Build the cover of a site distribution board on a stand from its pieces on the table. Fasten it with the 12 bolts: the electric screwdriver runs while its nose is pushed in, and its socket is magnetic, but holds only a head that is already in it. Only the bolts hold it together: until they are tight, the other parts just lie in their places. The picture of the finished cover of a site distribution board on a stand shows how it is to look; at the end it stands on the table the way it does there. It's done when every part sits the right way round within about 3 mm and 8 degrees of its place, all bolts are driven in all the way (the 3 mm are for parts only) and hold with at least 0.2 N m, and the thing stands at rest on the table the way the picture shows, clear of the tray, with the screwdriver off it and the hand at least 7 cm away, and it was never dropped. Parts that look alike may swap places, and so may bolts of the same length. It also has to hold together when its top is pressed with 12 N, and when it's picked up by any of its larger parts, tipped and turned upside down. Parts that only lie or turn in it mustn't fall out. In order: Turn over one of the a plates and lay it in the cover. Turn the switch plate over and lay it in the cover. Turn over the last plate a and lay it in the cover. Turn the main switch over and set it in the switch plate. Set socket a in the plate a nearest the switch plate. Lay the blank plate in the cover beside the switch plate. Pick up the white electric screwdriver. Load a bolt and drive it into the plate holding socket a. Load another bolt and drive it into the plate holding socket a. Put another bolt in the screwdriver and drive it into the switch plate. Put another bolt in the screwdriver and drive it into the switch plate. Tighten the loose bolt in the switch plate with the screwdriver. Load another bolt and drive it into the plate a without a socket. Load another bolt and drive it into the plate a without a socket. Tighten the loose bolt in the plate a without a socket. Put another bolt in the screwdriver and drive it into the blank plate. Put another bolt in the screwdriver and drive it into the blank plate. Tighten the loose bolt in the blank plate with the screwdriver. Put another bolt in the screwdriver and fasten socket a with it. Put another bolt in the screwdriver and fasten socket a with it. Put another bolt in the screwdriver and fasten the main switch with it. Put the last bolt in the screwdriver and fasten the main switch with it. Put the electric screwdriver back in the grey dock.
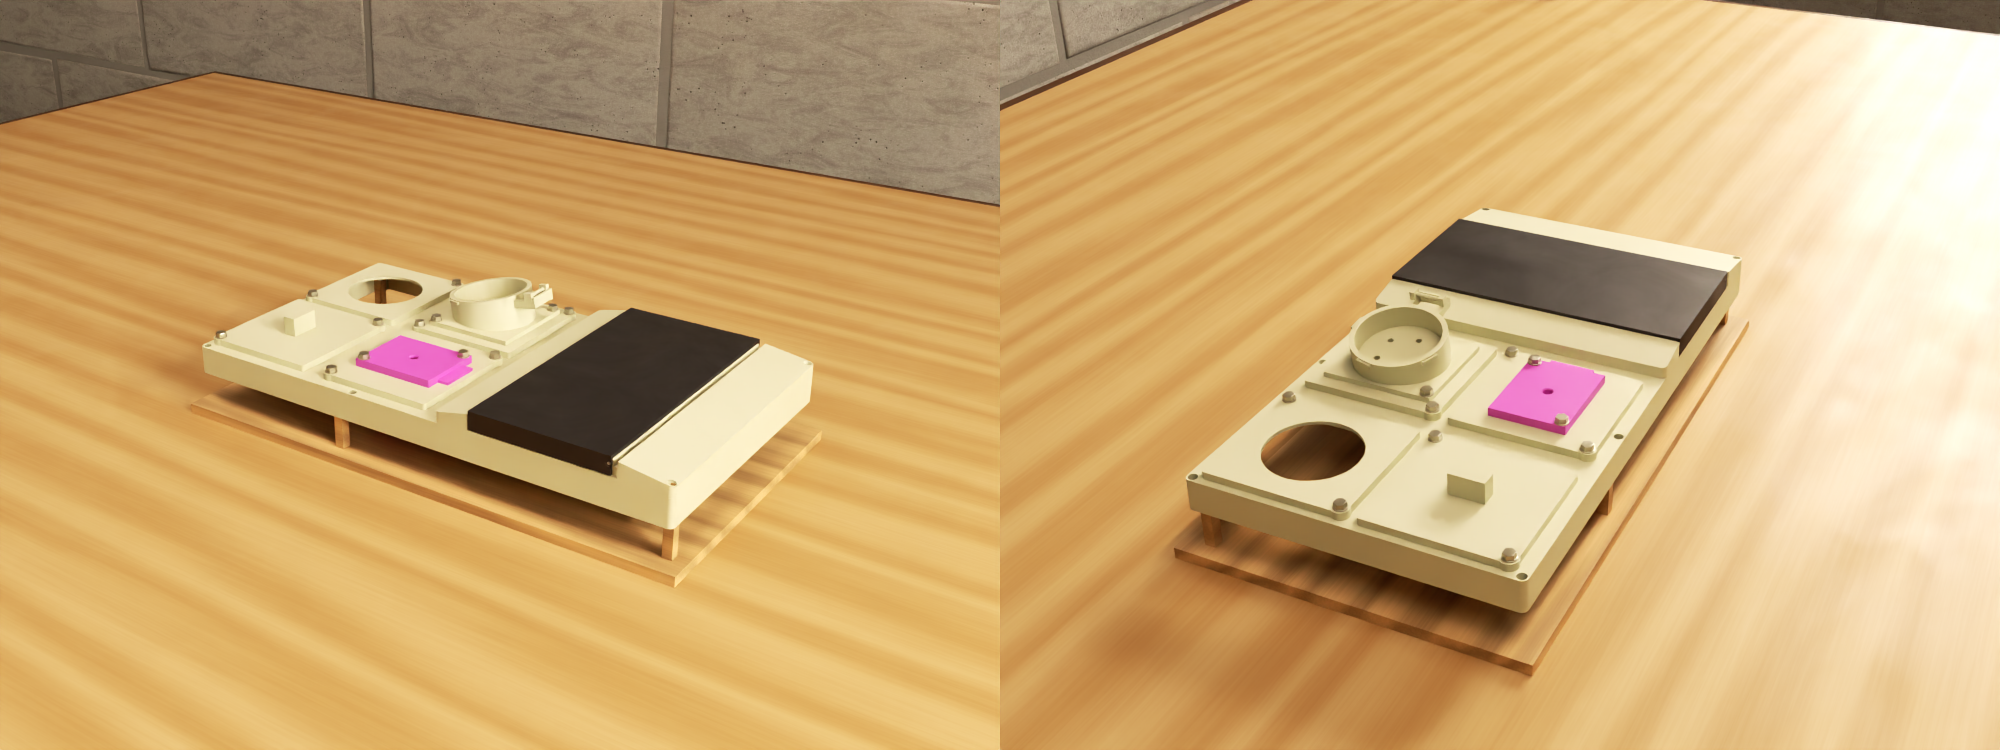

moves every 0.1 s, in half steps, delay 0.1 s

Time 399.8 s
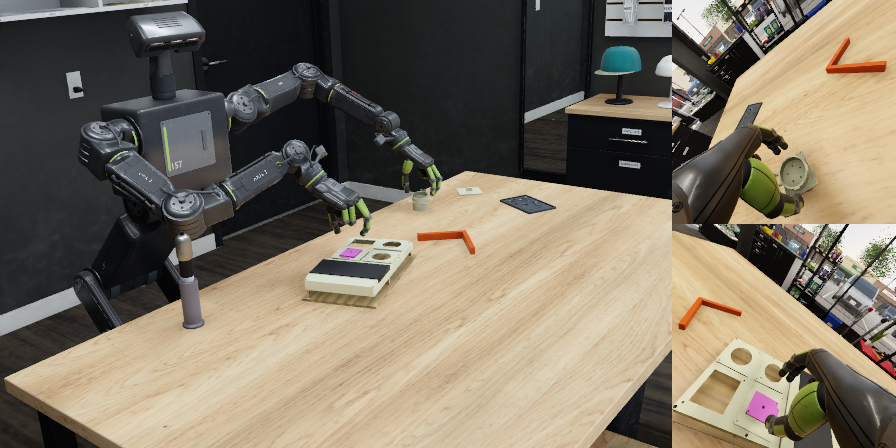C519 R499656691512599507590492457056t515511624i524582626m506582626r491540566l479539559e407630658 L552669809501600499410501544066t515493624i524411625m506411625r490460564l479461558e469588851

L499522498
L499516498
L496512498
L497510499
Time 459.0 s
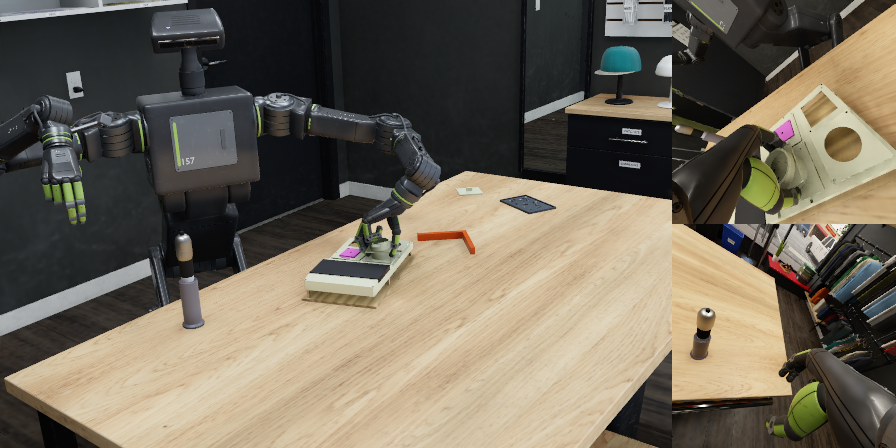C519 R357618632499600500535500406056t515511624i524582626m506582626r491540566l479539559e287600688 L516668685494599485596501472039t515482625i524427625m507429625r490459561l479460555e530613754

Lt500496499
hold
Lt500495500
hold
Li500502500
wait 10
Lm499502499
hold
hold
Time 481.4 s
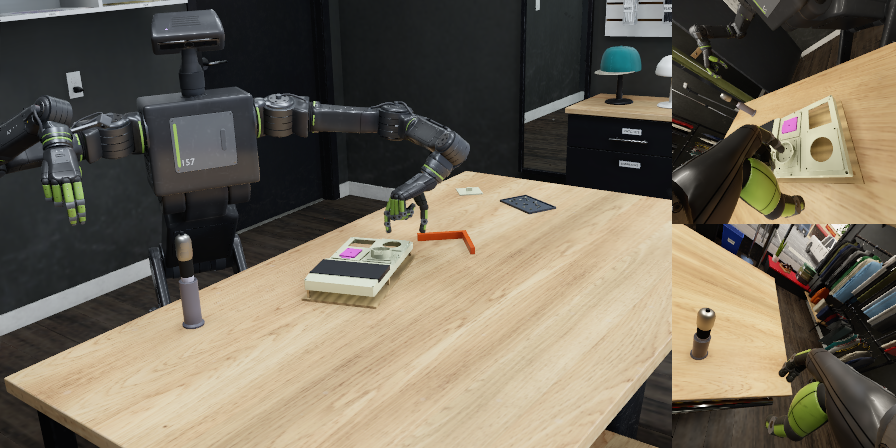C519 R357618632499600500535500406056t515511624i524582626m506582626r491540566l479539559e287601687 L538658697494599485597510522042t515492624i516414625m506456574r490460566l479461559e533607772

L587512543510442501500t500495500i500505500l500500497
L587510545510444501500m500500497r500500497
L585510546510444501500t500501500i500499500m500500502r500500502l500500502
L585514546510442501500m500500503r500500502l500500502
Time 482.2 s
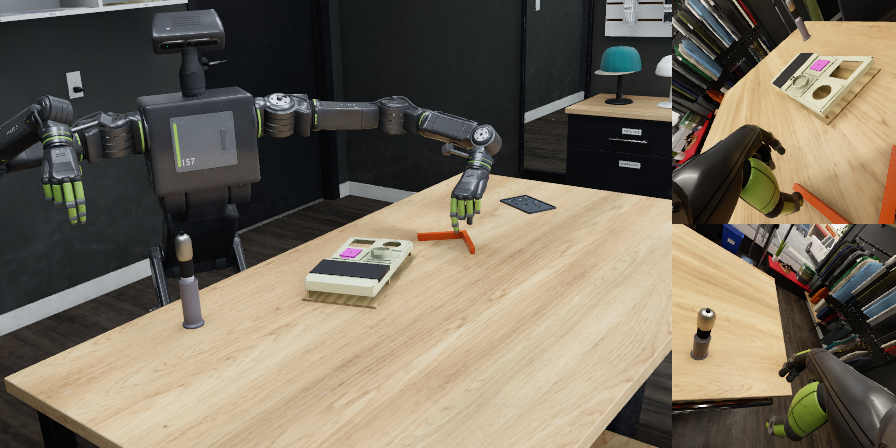C519 R357618632499600500535500406056t515511624i524582626m506582626r491540566l479539559e287601687 L573664716499600497550503586039t515490624i516416626m506456574r490460566l479461559e532606782

L519502507503486498500
hold
hold
hold
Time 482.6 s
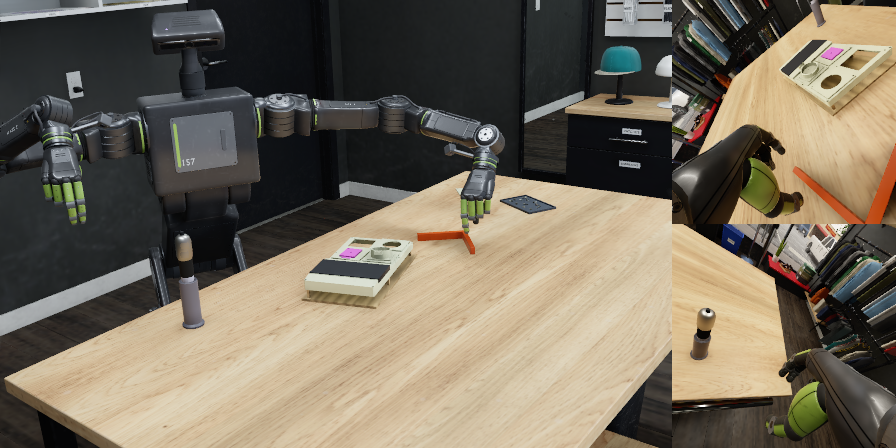C519 R357618632499600500535500406056t515511624i524582626m506582626r491540566l479539559e287601687 L576665717499600499545501589039t515490624i516416626m506456574r490460566l479461559e532605782

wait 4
B499501502
B497505511
B494512525
B490519539
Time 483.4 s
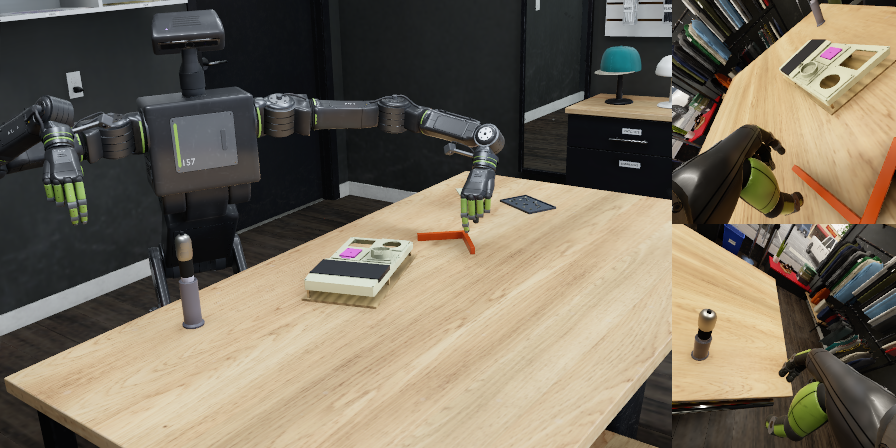C519 R361618632499600500537500407056t515511624i524582626m506582626r491540566l479539559e292601685 L577665721500600499543501590039t515490624i516416626m506456574r490460566l479461559e533605789

B486525551
B483529561
B481532568
B480534571
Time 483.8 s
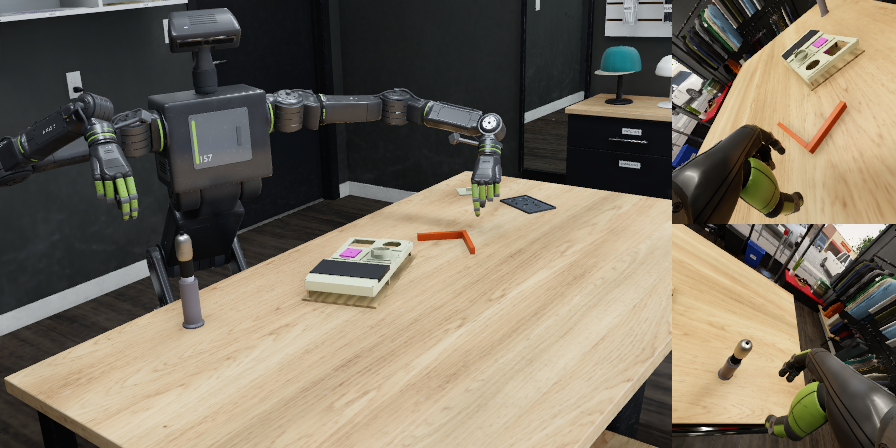C519 R391618638499600500552500414056t515511624i524582626m506582626r491540566l479539559e315601679 L590665762500600499528501596039t515490624i516416626m506456574r490460566l479461559e535605824

B480534572
B481533570
B482531566
B485527556
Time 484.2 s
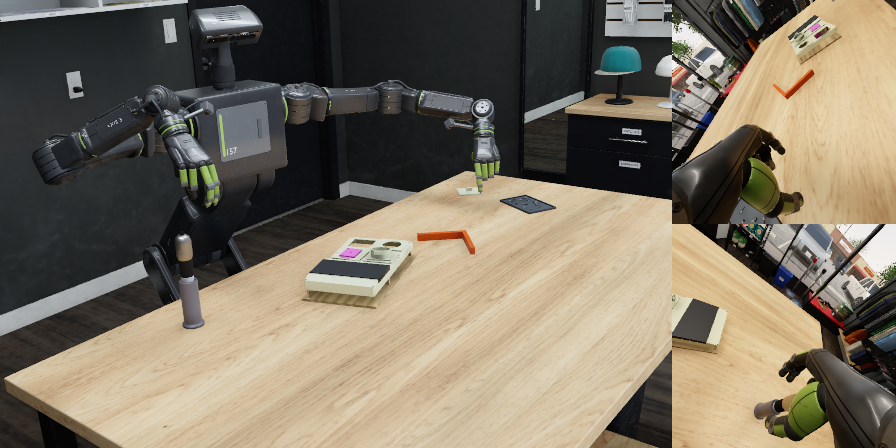C519 R428618654499600499569500427056t515511624i524582626m506582626r491540566l479539559e345601676 L596665817500600499506501600039t515490624i516416626m506456574r490460566l479461559e529605864

B488522545
B492516533
B495508518
hold
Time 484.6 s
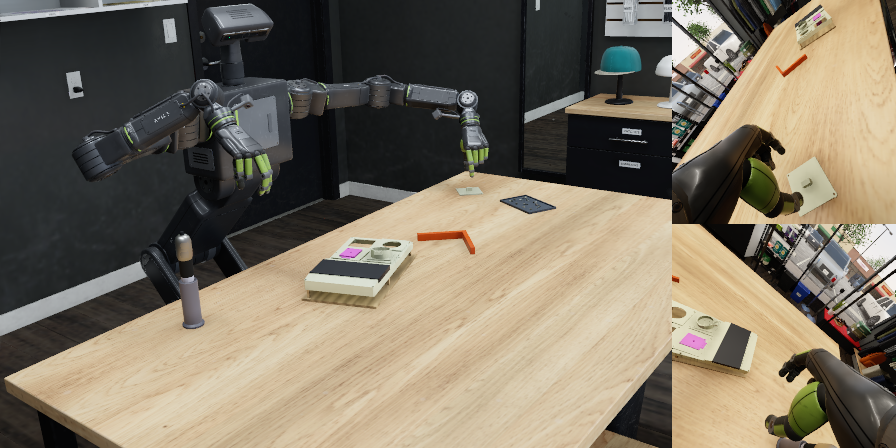C519 R448618666499600499577500437056t515511624i524582626m506582626r491540566l479539559e360601678 L594665849500600498494502600039t515490624i516416626m506456574r490460566l479461559e523605884

hold
hold
hold
hold
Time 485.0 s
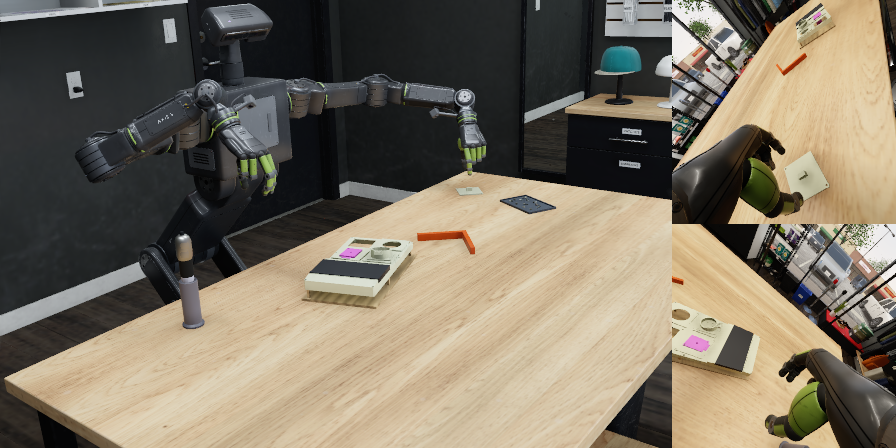C519 R448618665499600500577500437056t515511624i524582626m506582626r491540566l479539559e359601678 L594664849500600499494501600039t515490624i516416626m506456574r490460566l479461559e523605884

hold
hold
hold
hold
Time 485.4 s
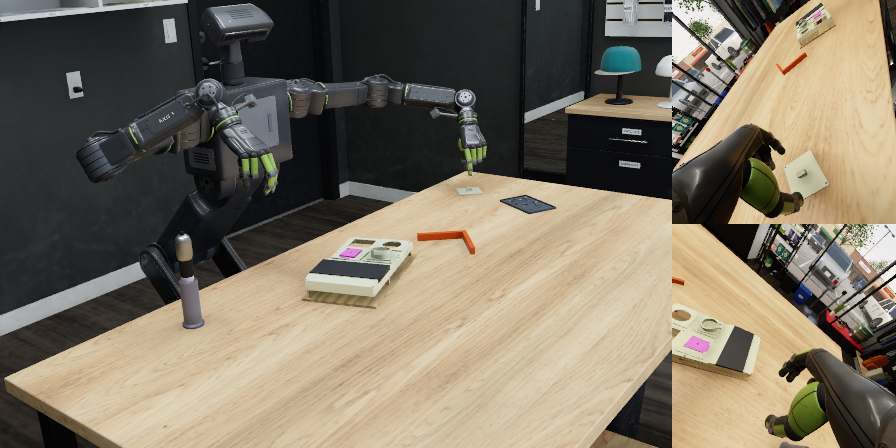C519 R448618666499600499577500437056t515511624i524582626m506582626r491540566l479539559e360601678 L594665849500600499494501600039t515490624i516416626m506456574r490460566l479461559e523605884

hold
hold
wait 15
L499502498
L499508498t500494500i500506500
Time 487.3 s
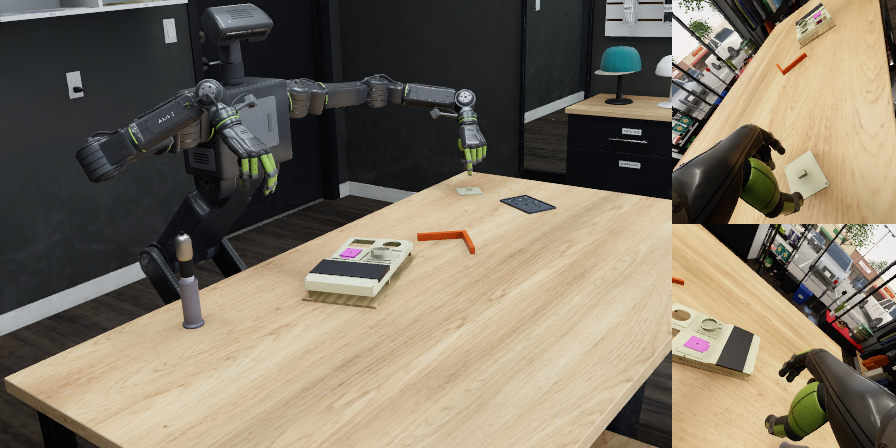C519 R448618666499600499577500437056t515511624i524582626m506582626r491540566l479539559e360601678 L594665849500600499494501600039t515490624i516416626m506456574r490460566l479461559e523605883

L501518497t500488500i500512500
L502526496i500512500
L501532494500502500500t500490500i500512500
L500534493t500491500i500510500
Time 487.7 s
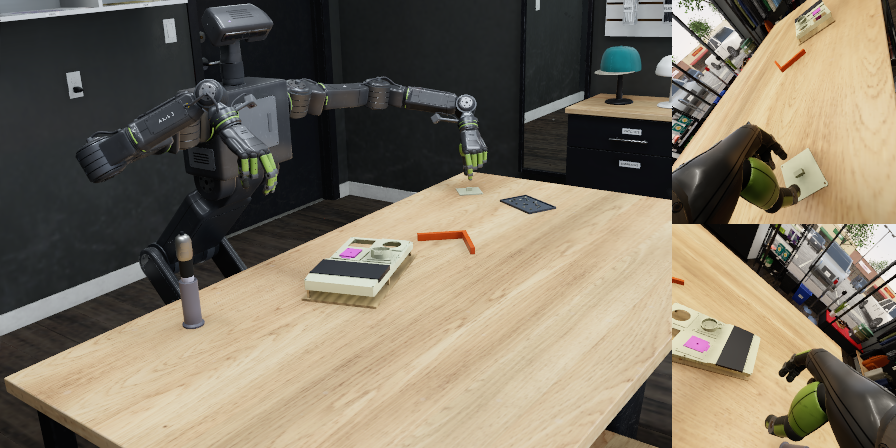C519 R448618666499600499577500437056t515511624i524582626m506582626r491540566l479539559e360601678 L595671848500600499494501600021t515479624i516429626m506456574r490460566l479461559e525608881

L500530496t500491500i500506500
L498522497t500497500i500504500
L498518497t500499500
L499514498t500497499i500506499m500500499r500500499
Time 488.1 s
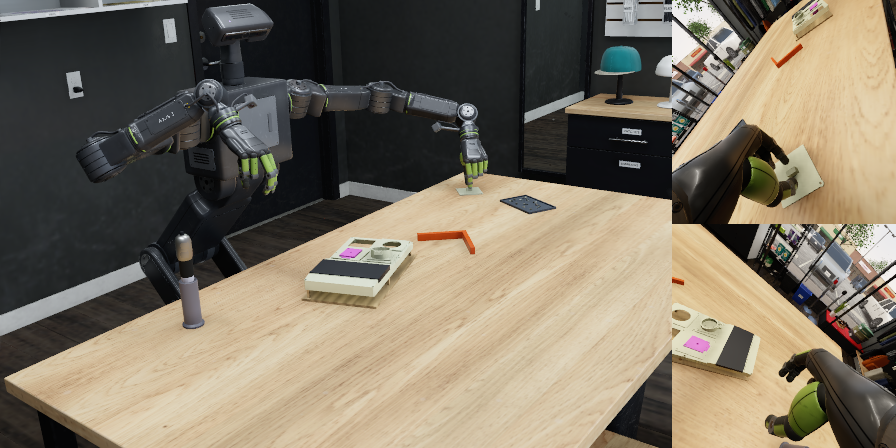C519 R448618666499600499577500437056t515511624i524582626m506582626r491540566l479539559e360601678 L595677847500600499495501600011t515472625i516436626m506456574r490460566l479461559e526610879

L498508501t501491498i501510497m500500497r500500497l500500498
L500504500t500498500i500499500m500500501r499500500l500500501
L500502500i499496501m500500501r500500501l500500501
L500500500m500500502l500500501
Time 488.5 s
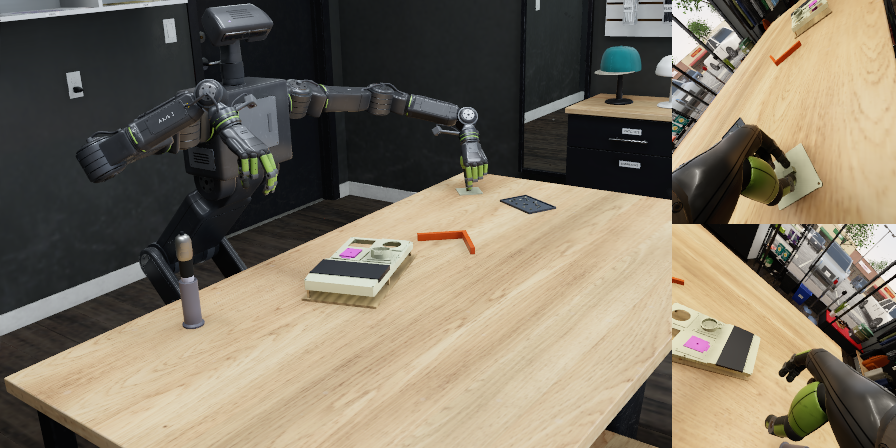C519 R448618666499600499577500437056t515511624i524582626m506582626r491540566l479539559e360601678 L595679847500600499494501600006t516468624i516439625m506456574r490460566l479461560e526611879

hold
Li500499500
Lt500495500i501505500
hold
Li500505500
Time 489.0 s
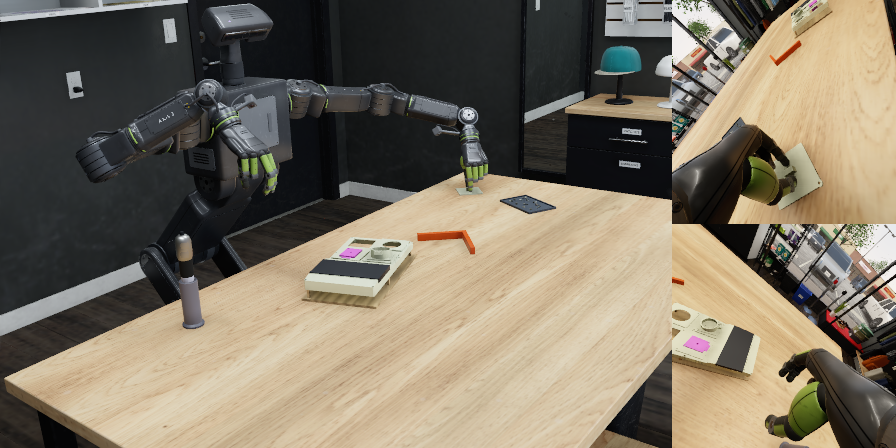C519 R448618666499600499577500437056t515511624i524582626m506582626r491540566l479539559e360601678 L595679847500600499494501600002t516466624i516441626m506456574r490460566l479461560e526611878

Lt499496500i500506500
Lt499500500i500505500
Li501506500
Lt500495498i501505498m500500499
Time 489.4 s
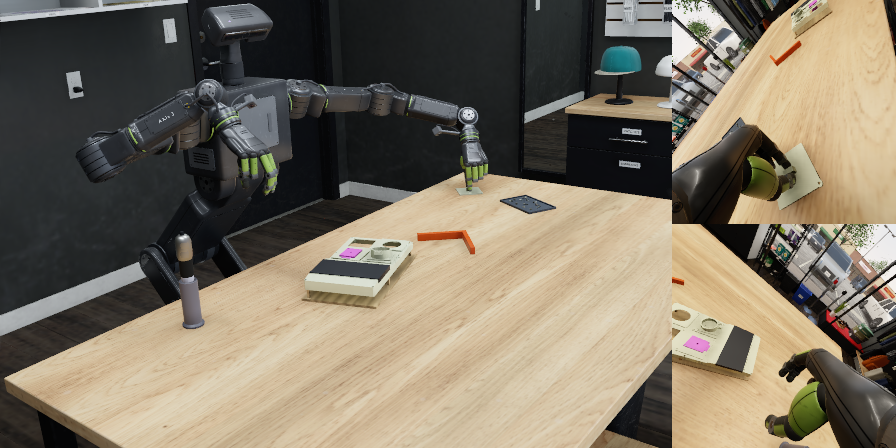C519 R448618666499600499577500437056t515511624i524582626m506582626r491540566l479539559e360601678 L595679847500600499494501600000t515465625i516445626m506456574r490460566l479461560e526611878

Lt501490497i501508497m500500497r500500498l500500498
L498498501t502486495i502511495r500500497l501500497
L498496501t501487496m500500497
Lm500500497r500500497l501499497
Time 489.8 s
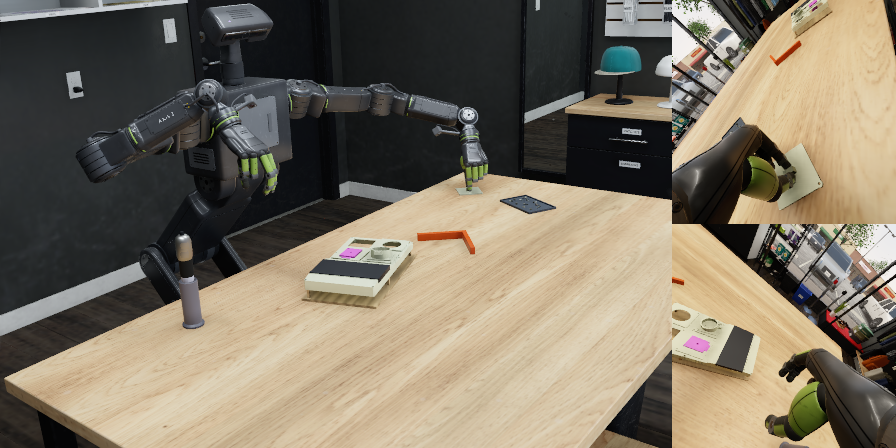C519 R448618666499600499577500437056t515511624i524582626m506582626r491540566l479539559e360601678 L595679847500600499494501600000t515463624i516445626m506456571r490460564l479461557e526611878

L500494500t501489497m500500497r500500497
Lm500500497l500500498
L499494498m500500497r500500497l500500498
L497494499m500500497l500500498
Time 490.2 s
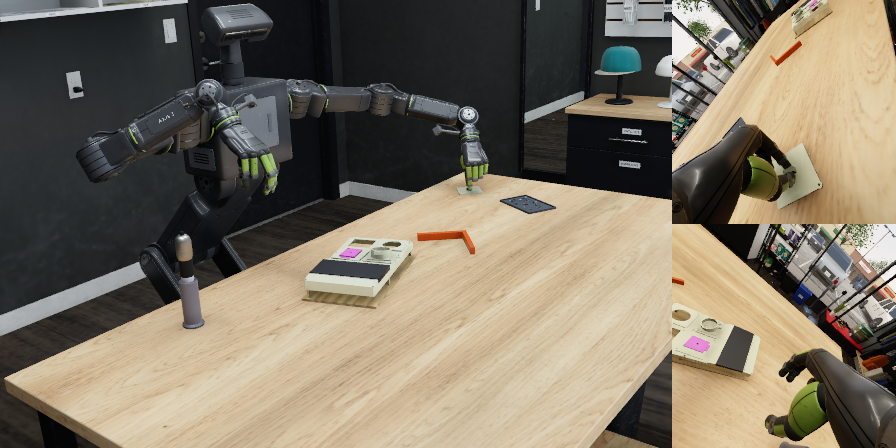C519 R448618666499600499577500437056t515511624i524582626m506582626r491540566l479539559e360601678 L595678847500600499494501600000t515463624i516445625m506456568r491460560l479460554e526611878

Lm500500497r500499497l500500498
L498494501m500500497l500499498
L497494499r499499498
L497492499m500499498
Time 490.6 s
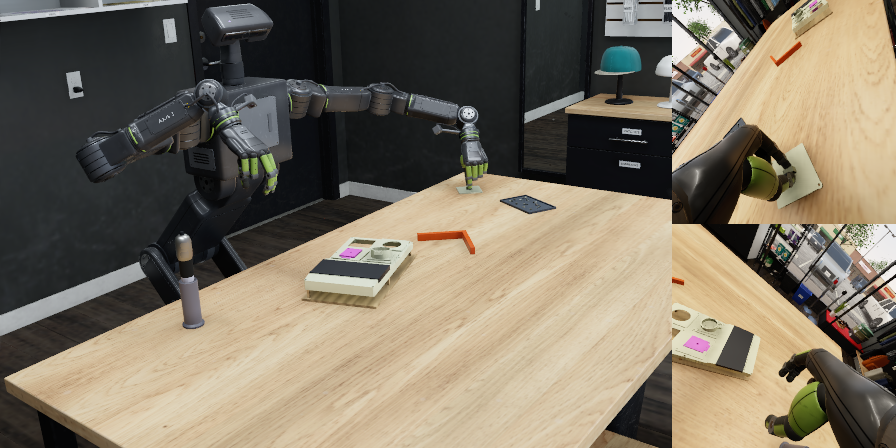C519 R448618666499600499577500437056t515511624i524582626m506582626r491540566l479539559e360601678 L595678847500600499495501600000t515463624i516445625m506456564r490459557l479459552e526611879

L497490499t502489496r499499499l500499499
L497490499
Lr500499499l500499499
L500496500r500498499
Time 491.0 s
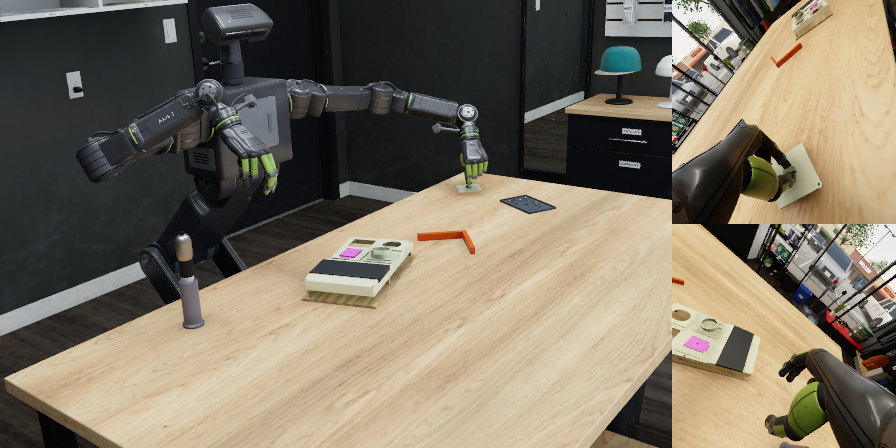C519 R448618666499600499577500437056t515511624i524582626m506582626r491540566l479539559e360601678 L595677847500600499495501600000t515463624i516445625m506455563r490458557l478458551e526610879

hold
hold
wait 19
L498496501t503489496
L498494501
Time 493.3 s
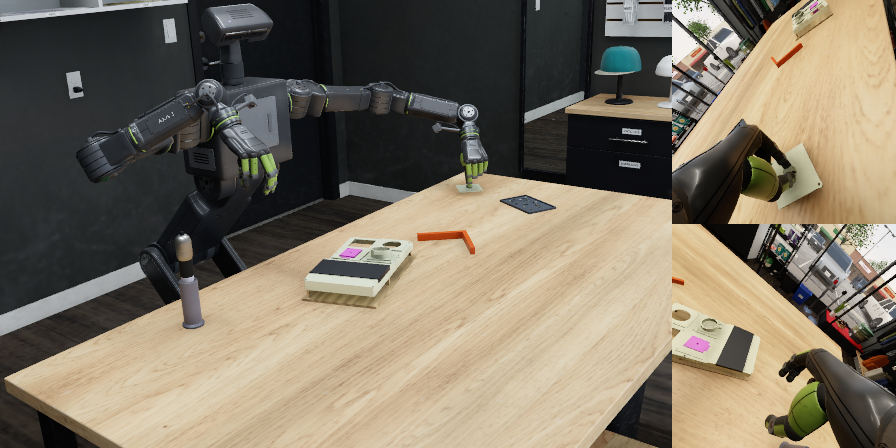C519 R448618666499600499577500437056t515511624i524582626m506582626r491540566l479539559e360601678 L595677847500600499495501600000t515463624i516445625m506455563r490457556l478458551e526610879

L498488501
L497480499t501489497
L496470498
L497458495
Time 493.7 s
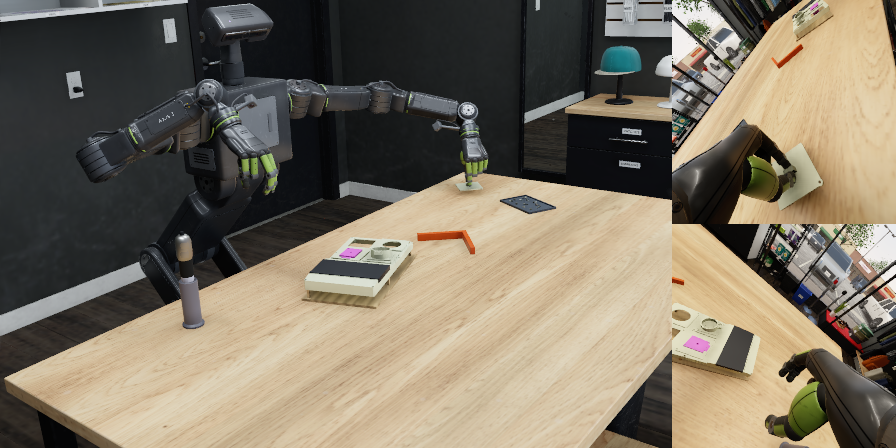C519 R448618666499600499577500437056t515511624i524582626m506582626r491540566l479539559e360601678 L595674847500600499494501600000t516463624i516446625m506455563r490457556l478458551e525609880

L491454485500502500500
L478458469t502488496
L466466453500504500500
L455478438500506500500
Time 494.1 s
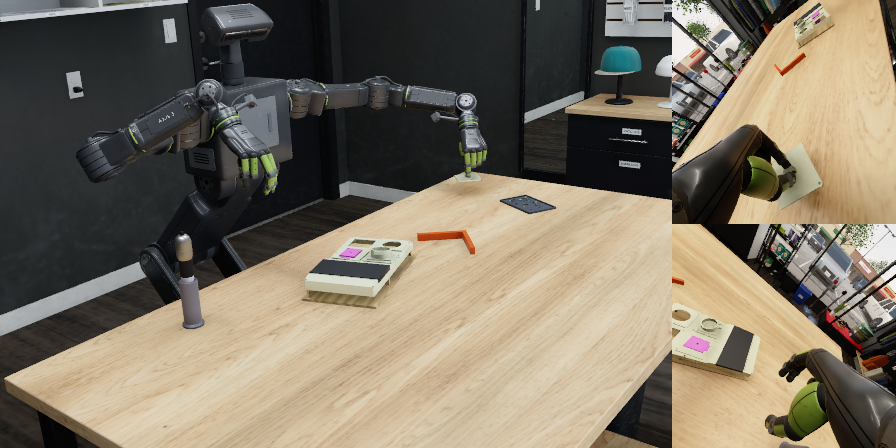C519 R448618666499600499577500437056t515511624i524582626m506582626r491540566l479539559e360601678 L593666844500600499495501600000t516463624i516446625m506455563r490457556l478458551e524606883

L451488427500506500500
L449492421498506501500
L446490420498506501500
L446488423500506500500
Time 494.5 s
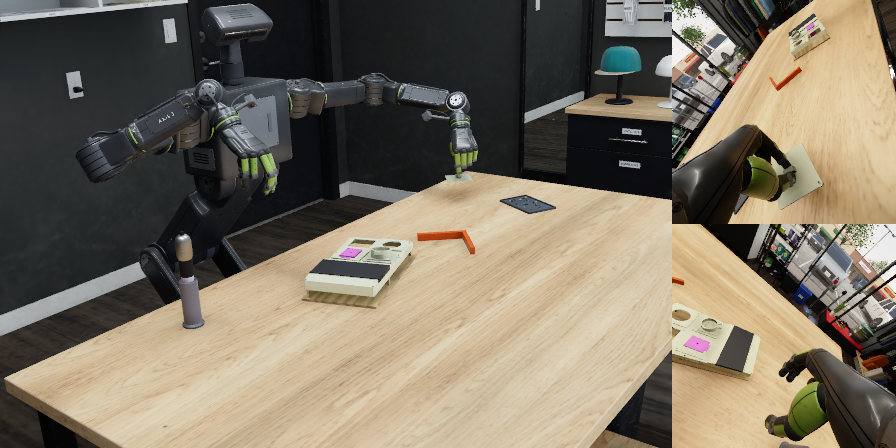C519 R448618666499600499577500437056t515511624i524582626m506582626r491540566l479539559e360601678 L582663826500600499501501600000t516463624i516445625m506455563r490457556l478458551e521604887

L445488426500506500500
L446490428498506501500e506494494
L447492429498508501500
L448492424498508501500
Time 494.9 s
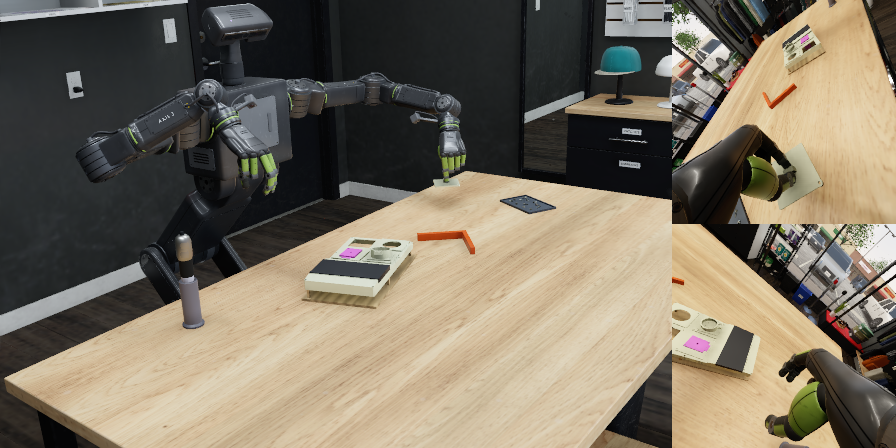C519 R448618666499600499577500437056t515511624i524582626m506582626r491540566l479539559e359600678 L570661810500600499505501600000t516463624i516445625m506455563r490457556l478458551e522603886

L447494422498506501500
L448492424500506500500
L448492424500506500500
L446490420498506501500e524504462
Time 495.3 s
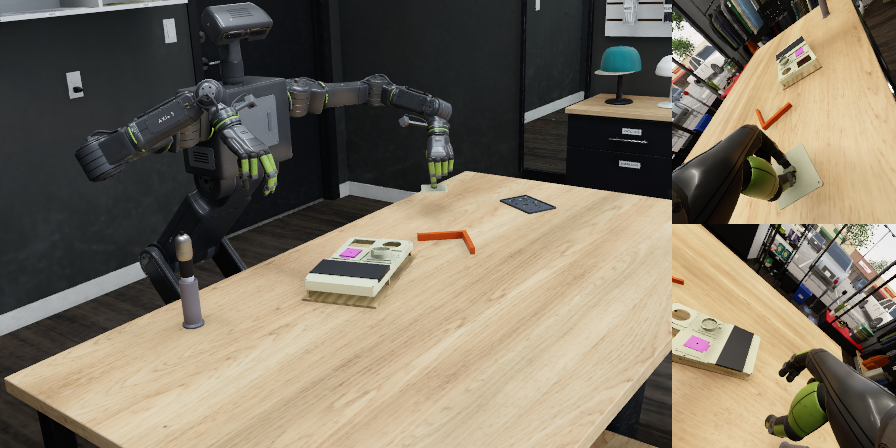C519 R448618666499600499577500437056t515511624i524582626m506582626r491540566l479539559e359600678 L560660795499600499510501600000t516463624i516445625m506455563r490457556l478458551e525605881

Re503506498 L444490420498506501500
L445490421499506498500e527502453
L447490425500508500500
L454482425498506501500
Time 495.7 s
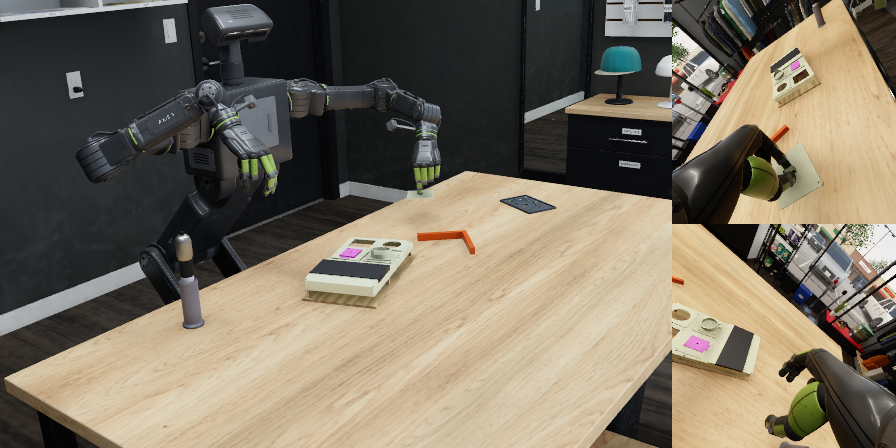C519 R448618666499600499577500437056t515511624i524582626m506582626r491540566l479539559e360601678 L547658775499600499515501599000t516463624i516445625m506455563r490457556l478458551e532606869

L454490425498506501500
L454492425497506499500
L452494426500506500500
L449494425500506500500
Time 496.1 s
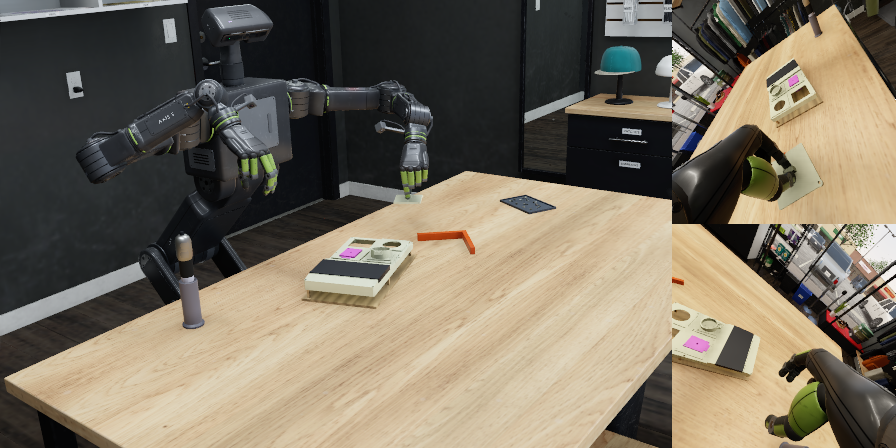C519 R448618665499600499577500437056t515511624i524582626m506582626r491540566l479539559e360601678 L537657759498600498520502598000t516463624i516445625m506455563r490457556l478458551e537608855

L448492424498506501500e515498425
Re500498500 L446490423497508499500
L445488426499508498500
L448490426500506500500t501488496
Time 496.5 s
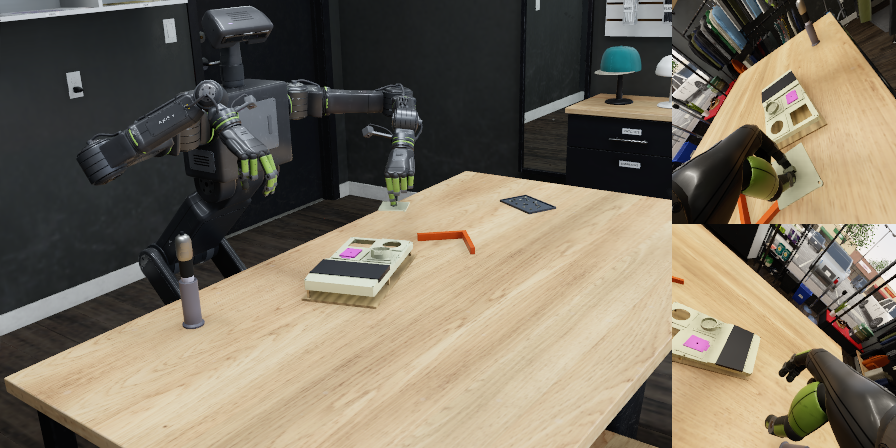C519 R448618665499600499577500437056t515511624i524582626m506582626r491540566l479539559e360601678 L526655741498600498525502597000t516463624i516445625m506455563r490457556l478458551e539607838

L446496428498506501500
L445492426497506499500
L449492428500506500500
L455494434500506500500
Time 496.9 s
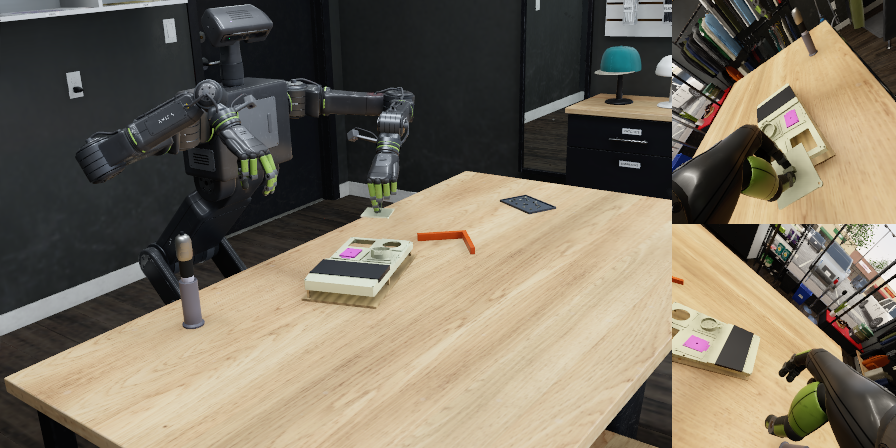C519 R448618665499600499577500437056t515511624i524582626m506582626r491540566l479539559e360601678 L514654725498600498529502596000t516463624i516445625m506455563r490457556l478458551e538607820

L464498445
L473504460497502499500
L484510477498502501500
L493512493498502501500
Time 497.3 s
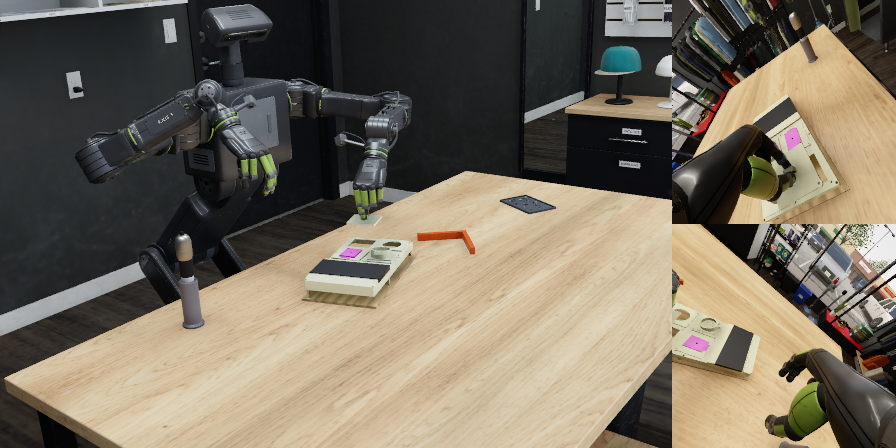C519 R448618665499600499577500437056t515511624i524582626m506582626r491540566l479539559e360601678 L507655713498600499532502595000t516463624i516445625m506455563r490457556l478458551e535609809

L497506502
L500502504
hold
hold
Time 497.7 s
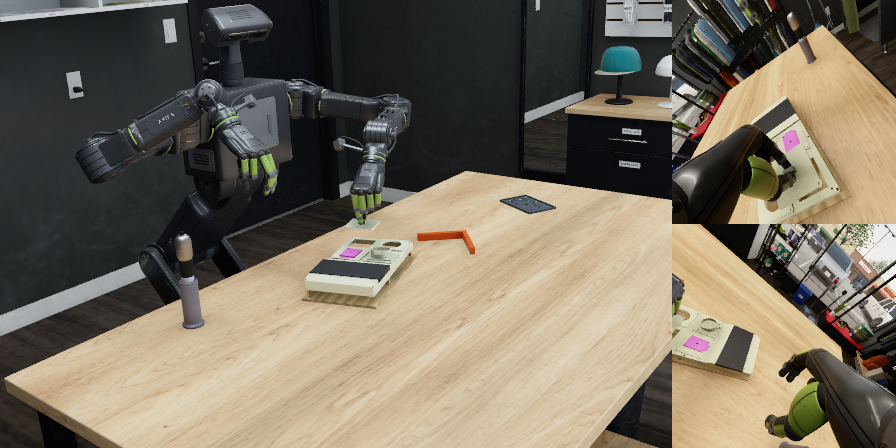C519 R448618665499600499577500437056t515511624i524582626m506582626r491540566l479539559e360601678 L507656713498600498533503594000t516463624i516445625m506455563r490457556l478458551e535610809

hold
hold
hold
L499496503
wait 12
Lt502488496
hold
hold
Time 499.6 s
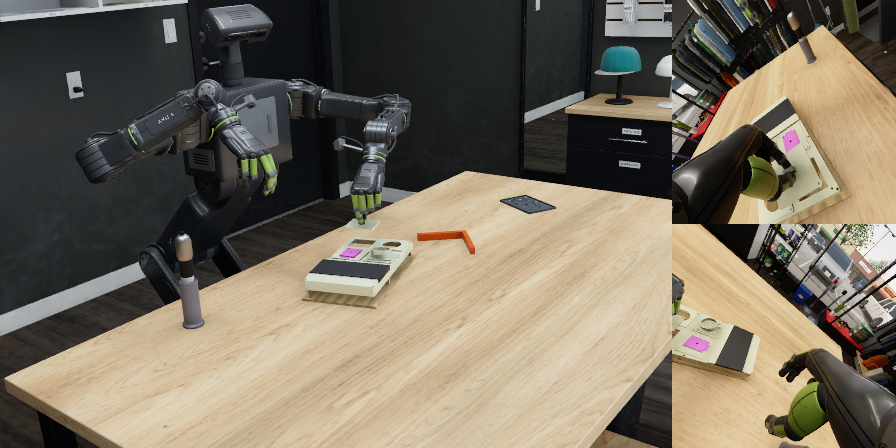C519 R448618665499600499577500437056t515511624i524582626m506582626r491540566l479539559e360601678 L507656713498600498533503594000t516463624i516445625m506455563r490457556l478458551e535610809

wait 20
Lt501488496
Li501510496
hold
hold
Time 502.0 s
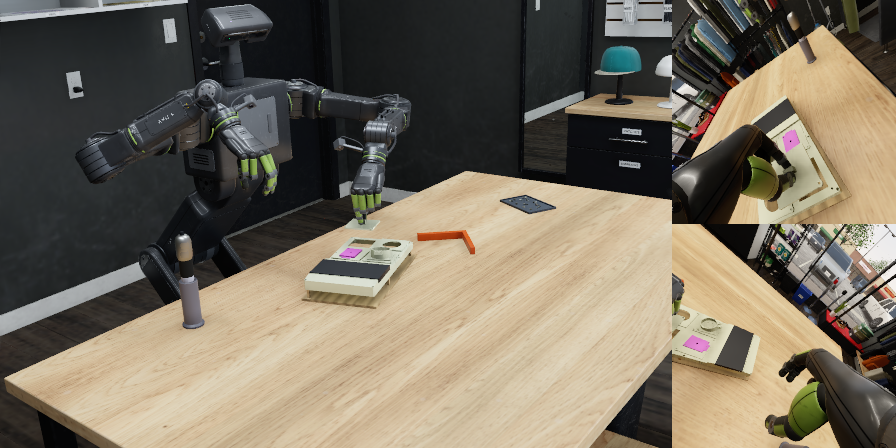C519 R448618665499600499577500437056t515511624i524582626m506582626r491540566l479539559e360601678 L507656713498600498533503594000t516463624i516445625m506455563r490457556l478458551e535610809

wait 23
L499502503
L499508503
L499518503500502500500
L498524504500504500500
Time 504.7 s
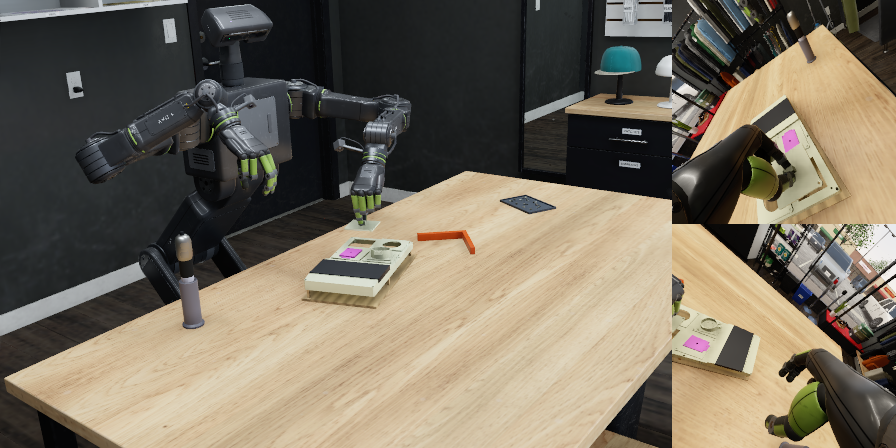C519 R448618665499600499577500437056t515511624i524582626m506582626r491540566l479539559e360601678 L507658713498600498533503594000t516463624i516445625m506455563r490457556l478458551e534611809

L497526502e497508495
L496524500500502500500
L498522501
L498520501
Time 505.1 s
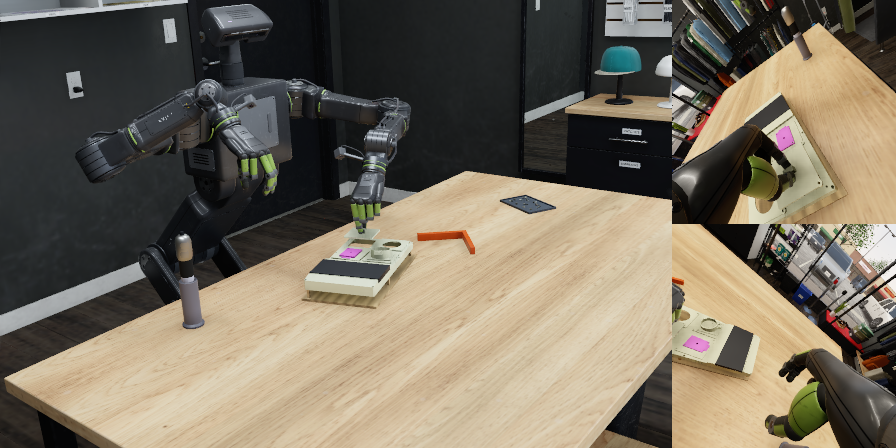C519 R448618665499600499577500437056t515511624i524582626m506582626r491540566l479539559e359601678 L506664713498600499535502594000t516463624i516445625m506455563r490457556l478458551e534613809

L499514503500500500500
L499510503
L501506502
L499502503
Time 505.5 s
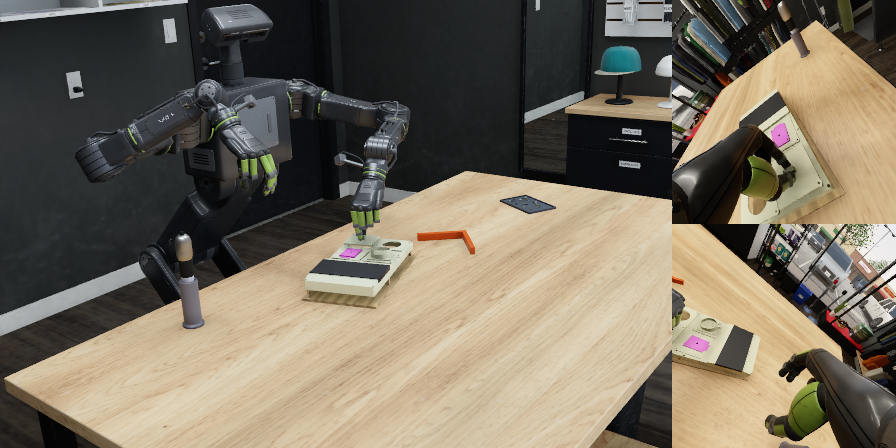C519 R448618665499600499577500437056t515511624i524582626m506582626r491540566l479539559e359601678 L506667712498600499535502594000t516463624i516445625m506455563r490457556l478458551e533615809

L499500503
L499500503t501492498i501507498
Lt500498500i500502500
Lt500502500i500499500
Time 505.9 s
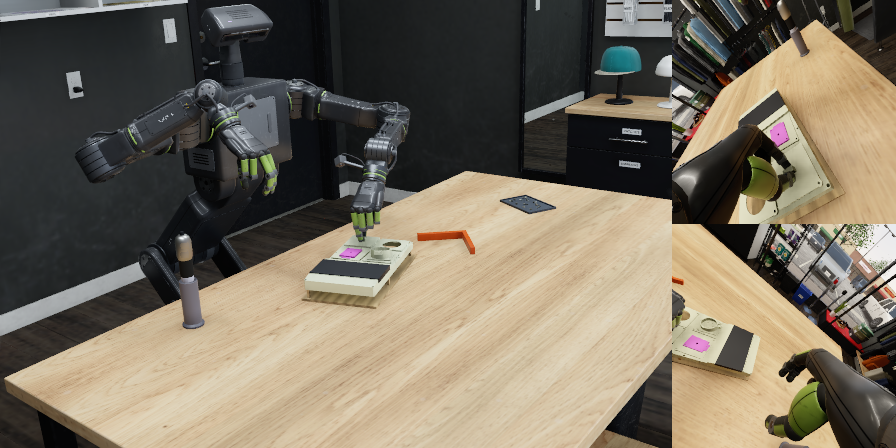C519 R448618665499600499577500437056t515511624i524582626m506582626r491540566l479539559e359601678 L506668712498600499535502594000t516463624i516444626m506455563r490457556l478458551e533615809

L499498503t500504500i500497500
Lt500507499i499493499m500500501r500501501l500500501
Lt500508500i499490499m500501505r500502504l500502504
Lt500505500i499493500m500500506r500501505
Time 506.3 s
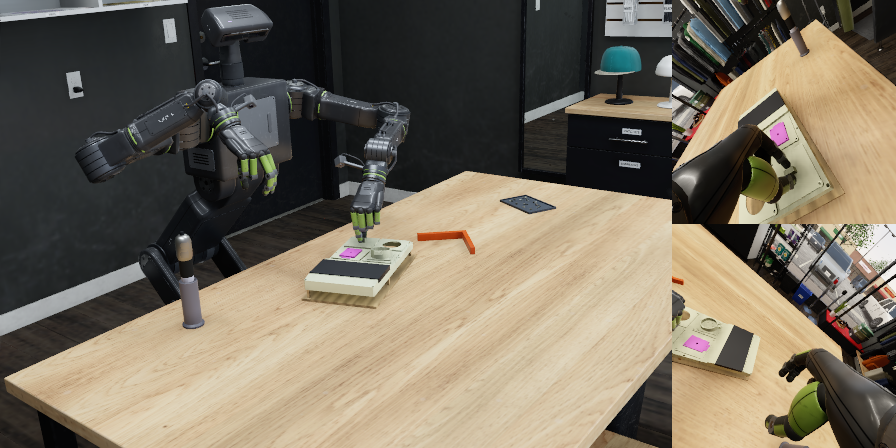C519 R448618665499600499577500437056t515511624i524582626m506582626r491540566l479539559e359601678 L506668713498600499535502594006t515468624i516440625m506455563r490457556l478458551e533615809

Lm500500506r500501505l500501504
Lm500500506r500501505l500501505
L499496503m500500502r500501505
L499490503t500508500i500493500m500500502r500501504l501501503
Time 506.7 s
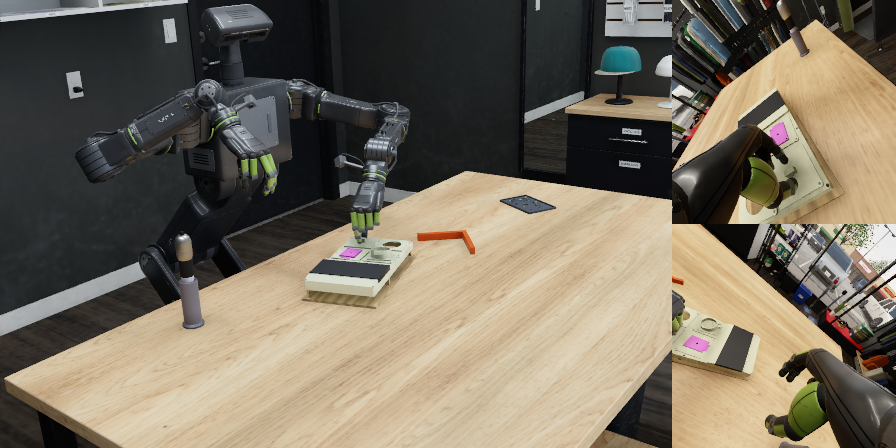C519 R448618665499600499577500437056t515511624i524582626m506582626r491540566l479539559e359601678 L506668713498600499535502594012t515472624i515434626m507456572r490459563l478460557e533615809

L500478504t499519500i500482500m500500502
L500468504t500517500
L499454503t500511500m500501502
L498448501
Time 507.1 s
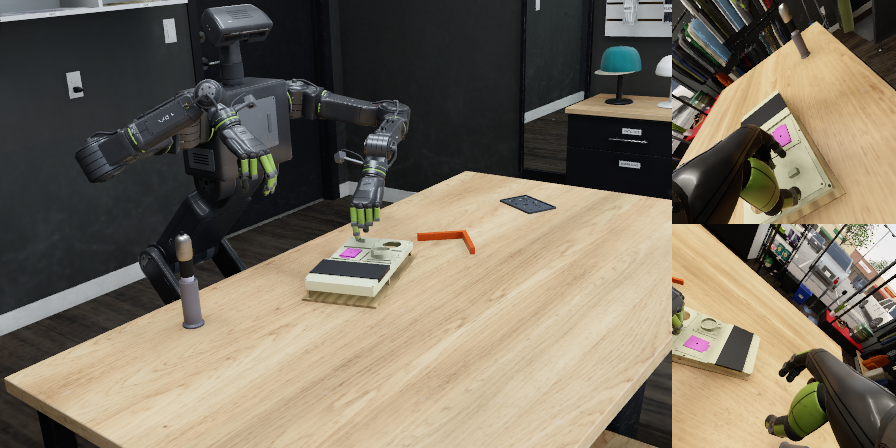C519 R448618665499600499577500437056t515511624i524582626m506582626r491540566l479539559e359601678 L506663713498600499535502594037t515488624i515418626m507456574r490460566l479461559e534612809

L499458503
L499474503
L499488503
hold
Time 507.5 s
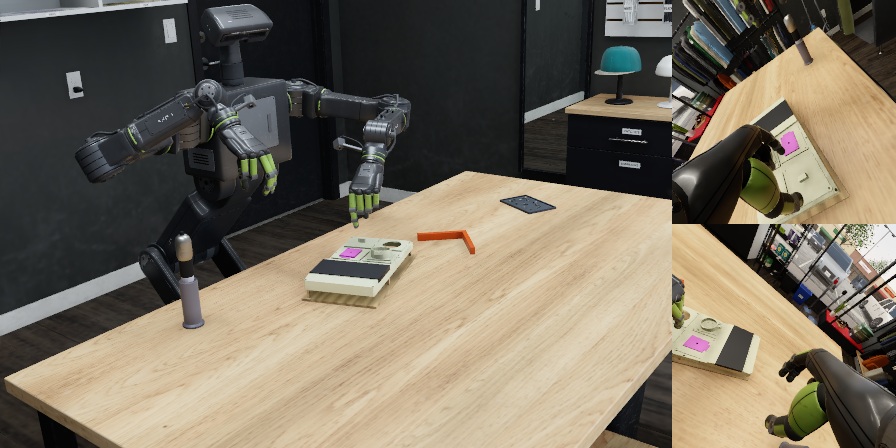C519 R448618665499600499577500437056t515511624i524582626m506582626r491540566l479539559e359601678 L506655713498600499535502594039t515491624i515416626m507457575r490460566l479461559e534609809

hold
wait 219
R502500503
R502506503
R504512502500498500500e503514498
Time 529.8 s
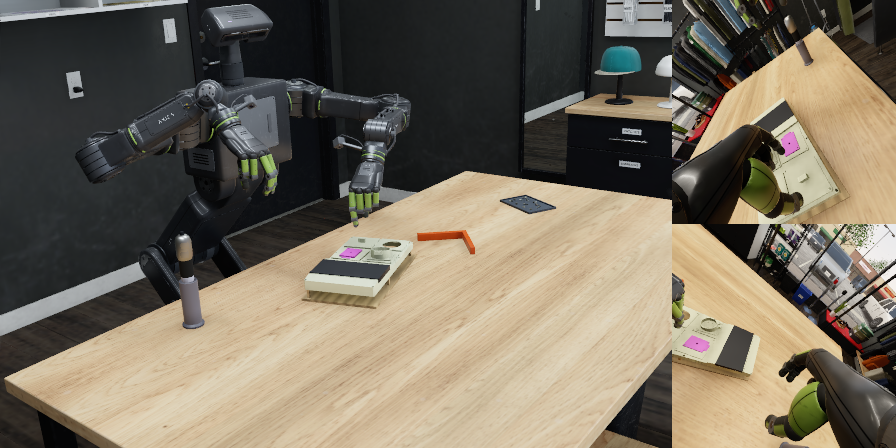C519 R448619665499600500577500437056t515511624i524582626m506582626r491540566l479539559e360601678 L506655713498600499535502594039t515491624i515416626m507457575r490460566l479461559e534609809

R507516503 Le501494497
R508522502498498501500e506522499
R508526502497498499500e506528499
R507536503500496500500e504534502
